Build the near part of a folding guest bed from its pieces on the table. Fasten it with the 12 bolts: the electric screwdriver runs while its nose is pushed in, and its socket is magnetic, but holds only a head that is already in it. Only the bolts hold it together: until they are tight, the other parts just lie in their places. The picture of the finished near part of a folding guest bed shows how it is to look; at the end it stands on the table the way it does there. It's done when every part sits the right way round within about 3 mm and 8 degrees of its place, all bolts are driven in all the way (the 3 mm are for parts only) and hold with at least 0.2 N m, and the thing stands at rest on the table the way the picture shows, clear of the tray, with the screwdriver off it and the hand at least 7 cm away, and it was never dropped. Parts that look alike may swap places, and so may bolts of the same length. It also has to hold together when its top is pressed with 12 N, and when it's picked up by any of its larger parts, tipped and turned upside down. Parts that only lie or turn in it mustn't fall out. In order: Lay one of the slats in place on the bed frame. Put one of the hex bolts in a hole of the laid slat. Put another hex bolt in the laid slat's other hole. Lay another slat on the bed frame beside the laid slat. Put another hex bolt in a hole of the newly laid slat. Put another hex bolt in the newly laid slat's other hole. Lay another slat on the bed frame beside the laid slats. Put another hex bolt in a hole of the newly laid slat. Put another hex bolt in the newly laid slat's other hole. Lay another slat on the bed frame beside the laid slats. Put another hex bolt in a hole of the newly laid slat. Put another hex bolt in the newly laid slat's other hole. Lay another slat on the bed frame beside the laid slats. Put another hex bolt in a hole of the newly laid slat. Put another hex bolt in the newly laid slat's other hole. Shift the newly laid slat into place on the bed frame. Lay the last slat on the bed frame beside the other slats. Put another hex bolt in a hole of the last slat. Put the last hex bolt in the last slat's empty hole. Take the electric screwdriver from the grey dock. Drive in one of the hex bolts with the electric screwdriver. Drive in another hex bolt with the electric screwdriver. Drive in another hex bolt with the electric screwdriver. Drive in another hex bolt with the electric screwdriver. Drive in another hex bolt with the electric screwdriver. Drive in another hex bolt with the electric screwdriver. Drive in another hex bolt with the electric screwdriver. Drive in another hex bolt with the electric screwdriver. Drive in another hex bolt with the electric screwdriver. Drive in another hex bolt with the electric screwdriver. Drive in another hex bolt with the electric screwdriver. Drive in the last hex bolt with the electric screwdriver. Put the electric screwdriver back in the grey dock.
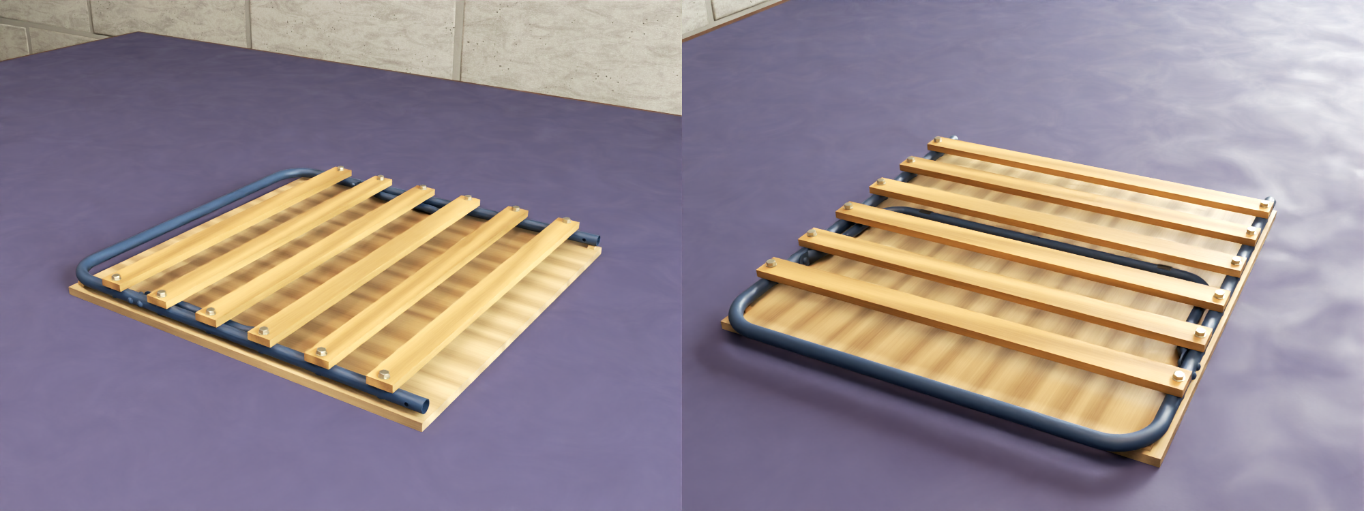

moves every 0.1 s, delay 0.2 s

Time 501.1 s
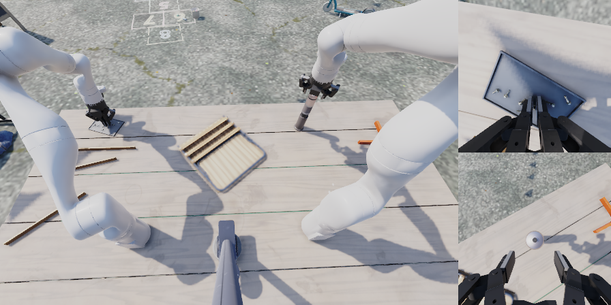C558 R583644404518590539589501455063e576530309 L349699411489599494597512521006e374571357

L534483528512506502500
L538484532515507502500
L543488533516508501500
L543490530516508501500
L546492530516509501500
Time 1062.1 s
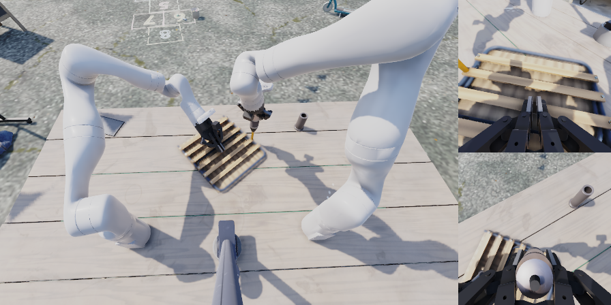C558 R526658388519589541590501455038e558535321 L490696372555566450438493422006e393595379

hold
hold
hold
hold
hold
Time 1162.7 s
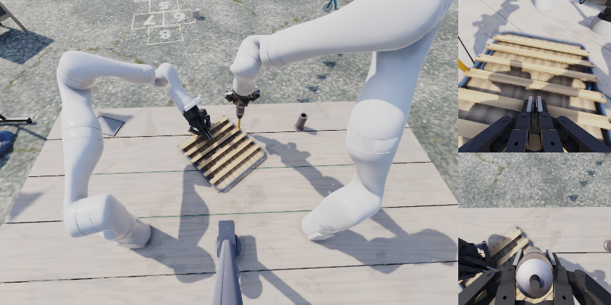C558 R511656405496589545600501506038e562538330 L476696388555566450438493422006e387601379

R500501500
R500502500
R500504500
R500505500
hold
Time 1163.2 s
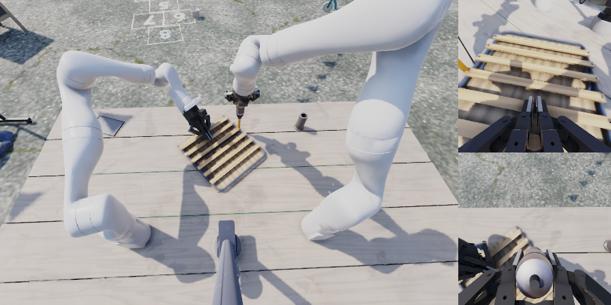C558 R511656405496589544600501506038e562538331 L476696388555566450438493422006e388601379

R500504500
hold
R501504500
R501504500
hold
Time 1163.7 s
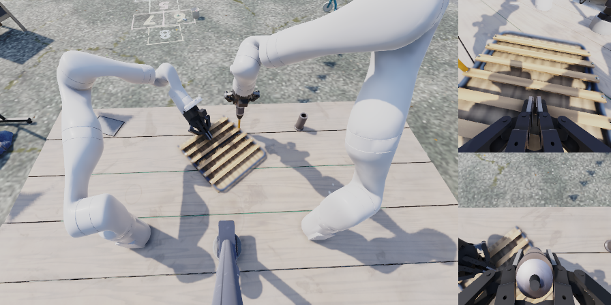C558 R511657405496590544600501506038e562538331 L476696389555566450438493422006e388601379

R500504500
hold
R500505500
hold
hold
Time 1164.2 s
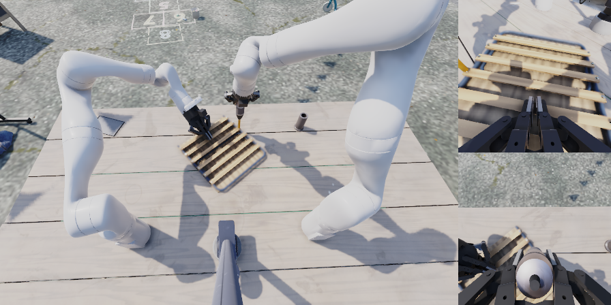C558 R511657405496590544600501506038e562538331 L476696389555566450438493422006e388601379

hold
hold
hold
hold
hold
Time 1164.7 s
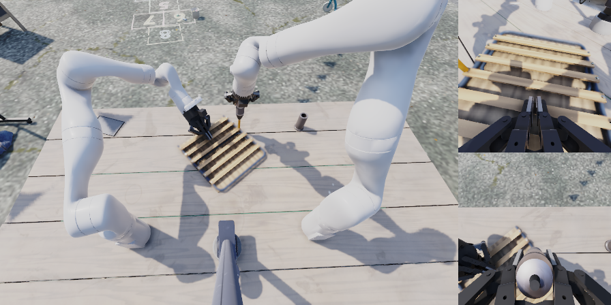C558 R511657405496590544600501506038e562538331 L476696389555566450438493422006e388601379

hold
R501504500
hold
hold
R501504500
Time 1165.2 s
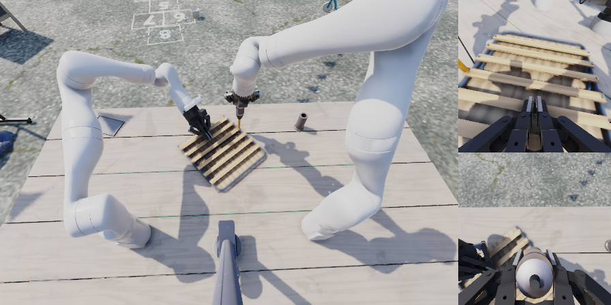C558 R511658405496590544600501506038e562538331 L476696389555566450438493422006e388601379

hold
hold
hold
R500504500
hold
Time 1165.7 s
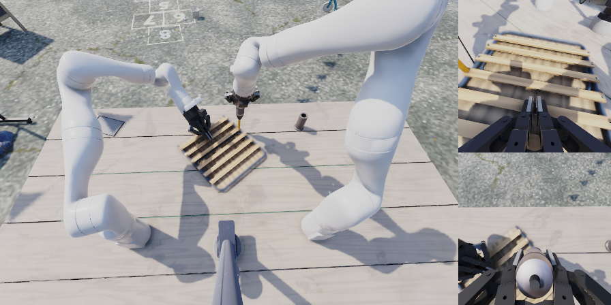C558 R511658405496590544600501506038e562538331 L476696389555566450438493422006e388601379

hold
R501504500
hold
hold
R500504500
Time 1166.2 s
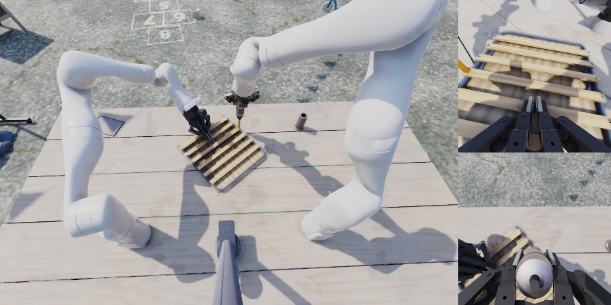C558 R511658405496590544600501506038e562538331 L476696389555566450438493422006e388601379

hold
hold
hold
hold
R500505500
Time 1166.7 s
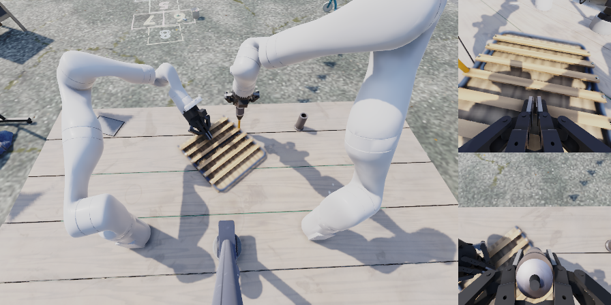C558 R511658405496590544600501506038e562538331 L476696389555566450438493422006e388601379

hold
hold
R501504499
hold
R501505500
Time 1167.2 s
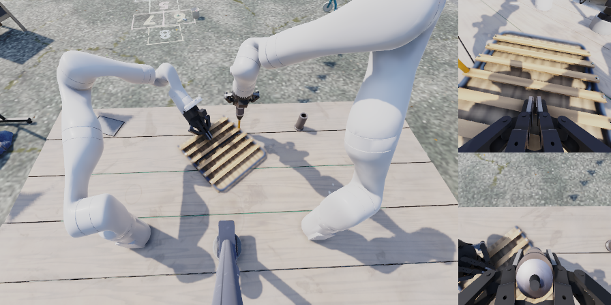C558 R511658405496590544600501506038e562538331 L476696389555566450438493422006e388601379

R501504501
R501504500
hold
hold
hold
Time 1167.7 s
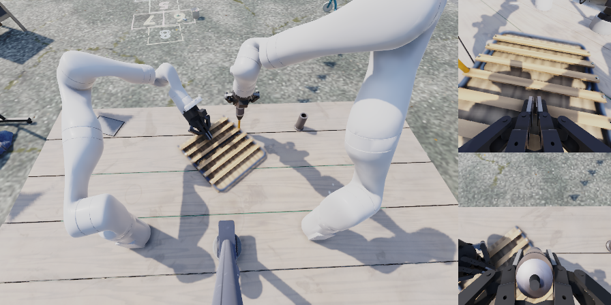C558 R511658405496590544600501506037e562538331 L476696389555566450438493422006e388601379

hold
hold
hold
hold
hold
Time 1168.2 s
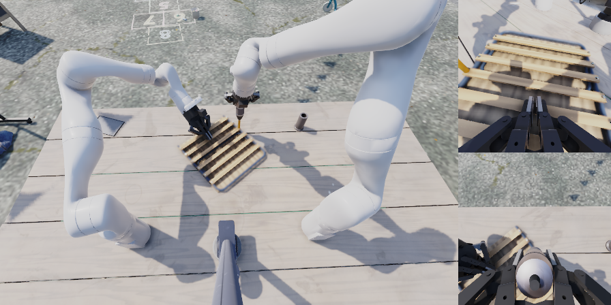C558 R511658405496590544600501506037e562538331 L476696389555566450438493422006e388601379

hold
hold
hold
hold
hold
hold
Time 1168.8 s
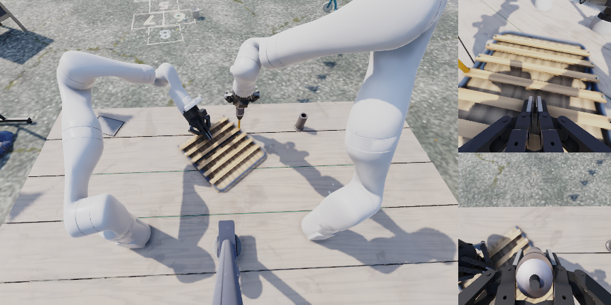C558 R511658405496590544600501506037e562538331 L476696389555566450438493422006e388601379

hold
hold
hold
hold
hold
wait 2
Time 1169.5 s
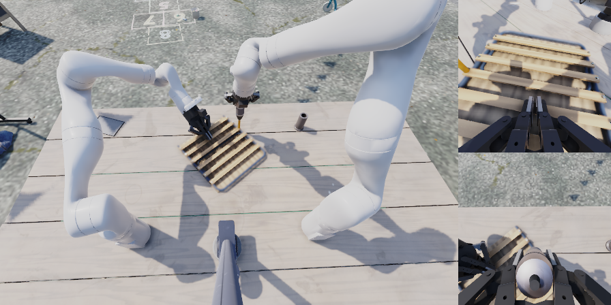C558 R511658405496590544600501506037e562538331 L476696389555566450438493422006e388601379

hold
hold
hold
hold
hold
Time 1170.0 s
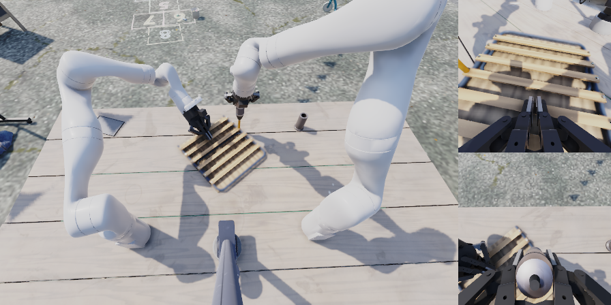C558 R511658405496590544600501506037e562538331 L476696389555566450438493422006e388601379

hold
hold
R500502500
R500498500
R501495500
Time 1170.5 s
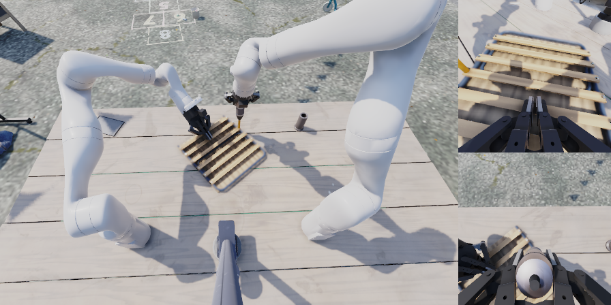C558 R511658405496590544600501506037e562538331 L476696389555566450438493422006e388601379

R501494499
R500489501
R498483503
R493479509
R486479516
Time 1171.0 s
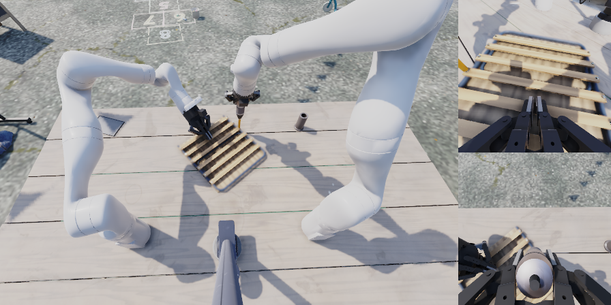C558 R511654405496590544600501506038e563538330 L476696388555566450438493422006e388601379

R483484521
R484494520
R490504513
R494507506
R498505502
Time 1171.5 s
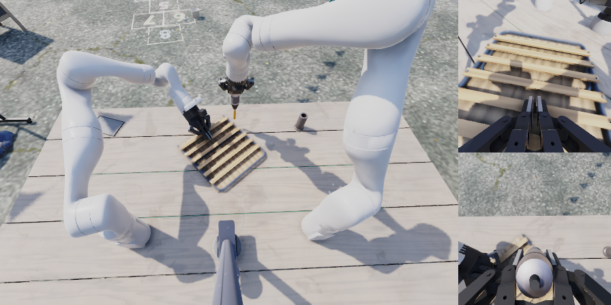C558 R505649414497590544600501506037e560541336 L476696389555566450438493422006e388601379

hold
hold
hold
R500499500
hold
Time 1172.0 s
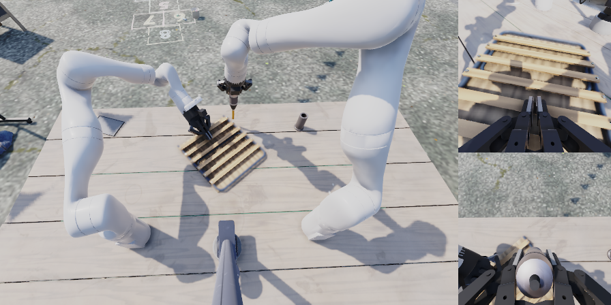C558 R504651414496590544600501506037e560541337 L476696389555566450438493422006e388601379

hold
hold
hold
hold
hold
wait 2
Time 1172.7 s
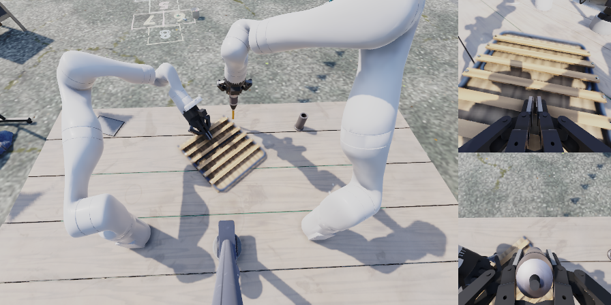C558 R504651414496590544600501506037e560541337 L476696389555566450438493422006e388601379

hold
hold
hold
hold
hold
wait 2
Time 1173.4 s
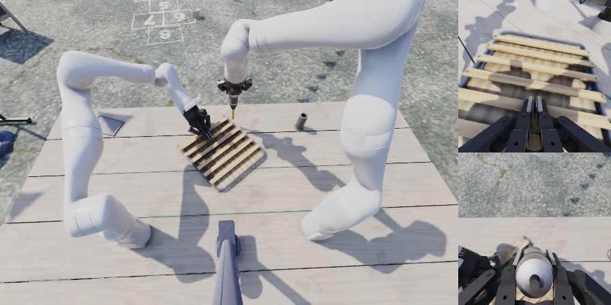C558 R504651414496590544600501506037e560541337 L476696389555566450438493422006e388601379

hold
hold
hold
hold
hold
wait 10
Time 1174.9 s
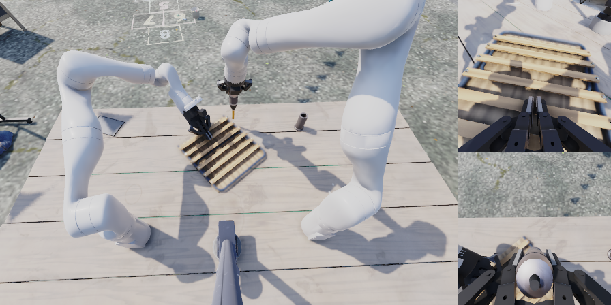C558 R504651414496590544600501506037e560541337 L476696389555566450438493422006e388601379

hold
hold
hold
hold
hold
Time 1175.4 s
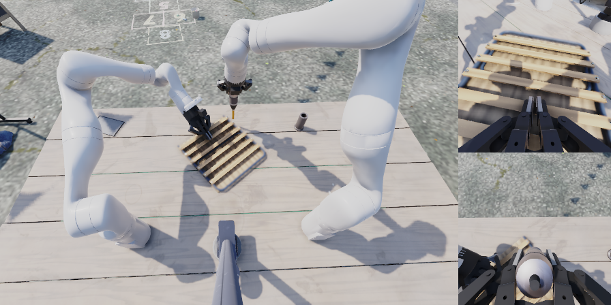C558 R504651414496590544600501506037e560541337 L476696389555566450438493422006e388601379

hold
hold
hold
hold
hold
hold
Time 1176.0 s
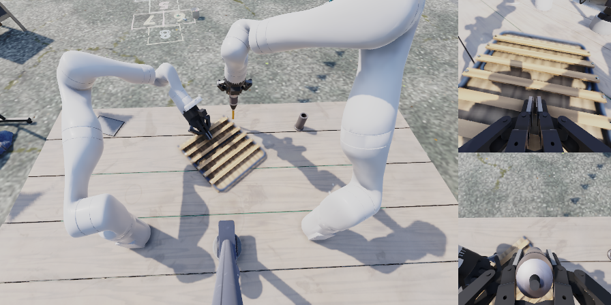C558 R504651414496590544600501506037e560541337 L476696389555566450438493422006e388601379

hold
hold
hold
hold
hold
hold
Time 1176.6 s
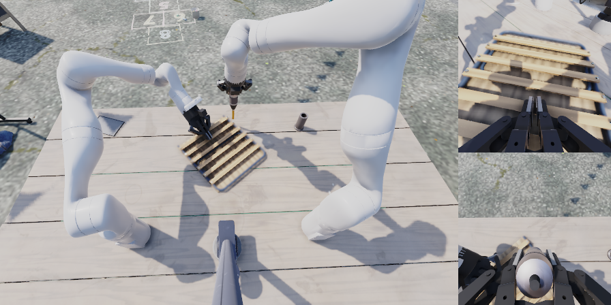C558 R504651414496590544600501506037e560541337 L476696389555566450438493422006e388601379

R500500499
R500503497
R500506496
R500507497
R500507499
R500505500
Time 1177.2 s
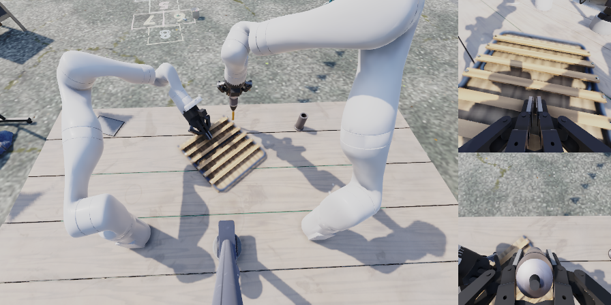C558 R504653413496589544600501506037e559542337 L476696389555566450438493422006e388601379

R499503500
R499501501
hold
R500500501
R500500501
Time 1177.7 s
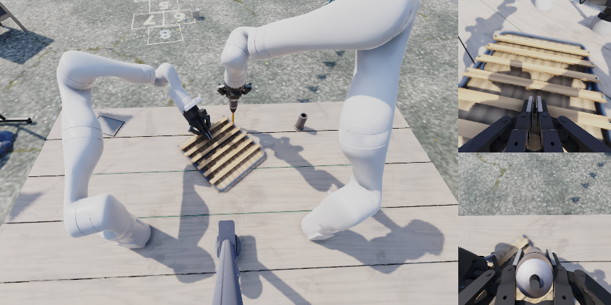C558 R504656413496590544600501506037e558542338 L476696389555566450438493422006e388601379

R501501501
R501502501
hold
R501504500
R500505500
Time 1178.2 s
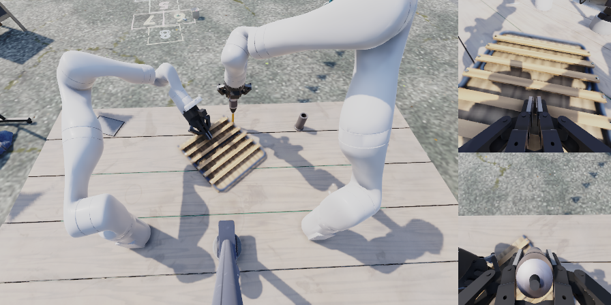C558 R504656414496590544600501506037e558542338 L476696389555566450438493422006e388601379

R500505499
hold
R500502499
R500499500
R500498500
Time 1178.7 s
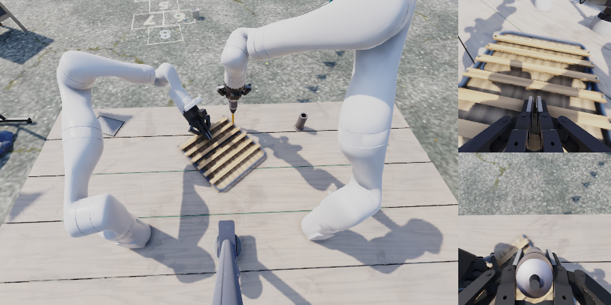C558 R504657413496590544600501506037e558543338 L476696389555566450438493422006e388601379

R500497499
R499497499 L499505500
L499503499
L500501499
R500498499 L500500499
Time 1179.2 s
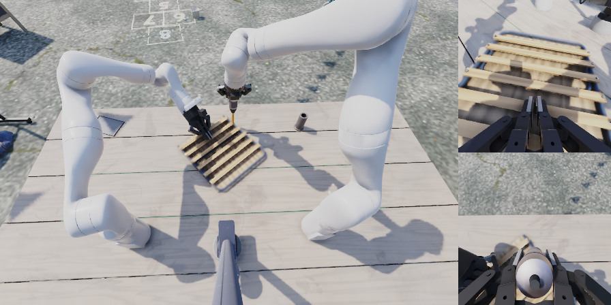C558 R504656413496589545600501506037e558542338 L476696389555566450438493422006e388601379

R501498499 L501498499
R501498500
R500499502
R498499502
R497501499
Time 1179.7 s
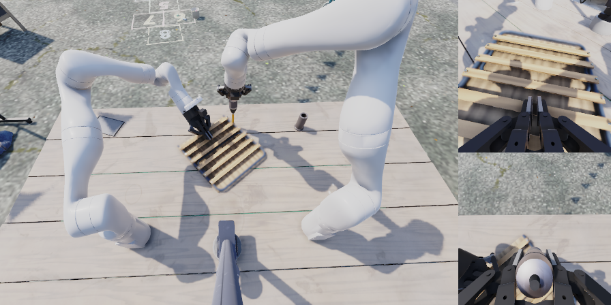C558 R504656413496589545600501506037e558542338 L476696388555567450438492422007e388600379

R498500497
R500500496
R502500498
R503500499
R503501502
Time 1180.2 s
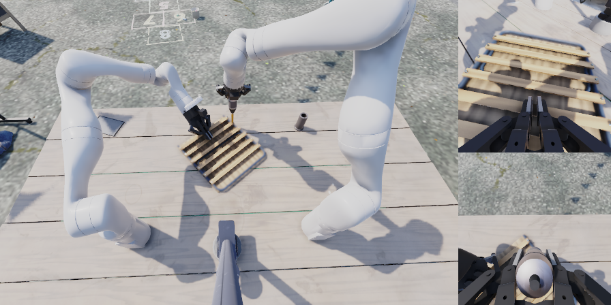C558 R503656413496589545600501506037e558542337 L476696388555567450438492422007e388600379

R501501503
R498501503
R497500500
R497500498
R499500496
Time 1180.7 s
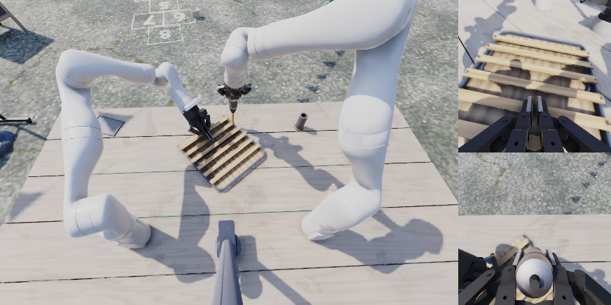C558 R504656413497590544600501506037e558543338 L476696388555567450438492422007e388600379

R500500498e499498495
R501499501
hold
hold
hold
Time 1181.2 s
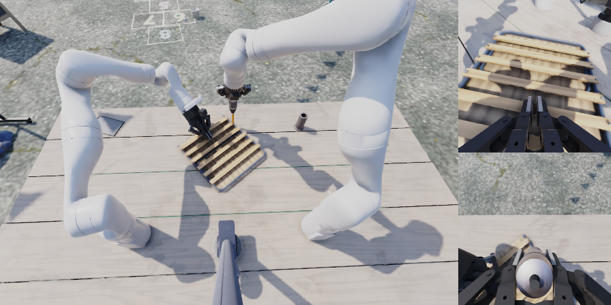C558 R504656413497589545600501506037e557542337 L476696388555567450438492422007e388600379

hold
hold
hold
hold
hold
